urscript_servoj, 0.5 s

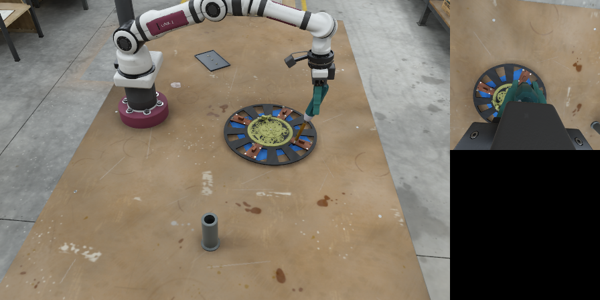R joints 10 59 42 -28 87 -33, 569 -107 913, 9 -6 -99, -4 -100 5, 28. Camera 385 -996 1563, -7 72 -69, 100 10 0
servoj([0.1710, 1.0307, 0.7308, -0.4817, 1.5174, -0.5704])
rq_move(166)

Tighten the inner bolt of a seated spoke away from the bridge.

servoj([0.1723, 1.0227, 0.7671, -0.4685, 1.4821, -0.5569])
rq_move(255)
